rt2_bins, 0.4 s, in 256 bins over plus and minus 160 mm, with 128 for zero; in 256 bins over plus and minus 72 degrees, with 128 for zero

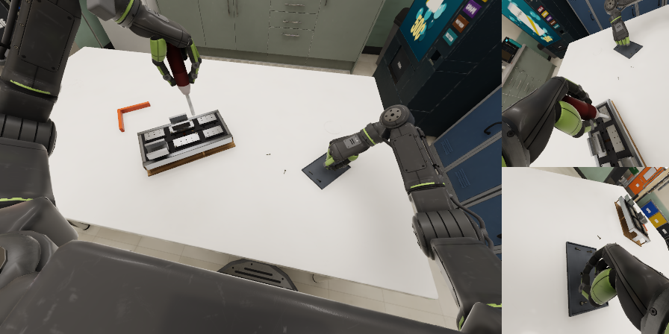R 507 -187 15, -1 4 -100, -33 94 4, 0, tips 18 40 105, 19 53 107, 7 45 63, -10 43 56, -22 42 51. L 478 259 305, 0 2 -100, -64 77 2, 26, tips 15 -22 124, 23 -63 125, 6 -64 125, -10 -43 56, -22 -42 51. Base. Head 12 56. Camera 93 16 558, 55 12 -83, 21 -98 0

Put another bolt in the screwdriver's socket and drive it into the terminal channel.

0 128 128 128 128 128 128 255 128 129 128 128 128 128 128 128 128 128 128 128 128 128 128 128 128 128 128 128 128 225 128 128 128 128 128 128 128 128 128 128 128 128 128 128 128 128 128 128 128 128
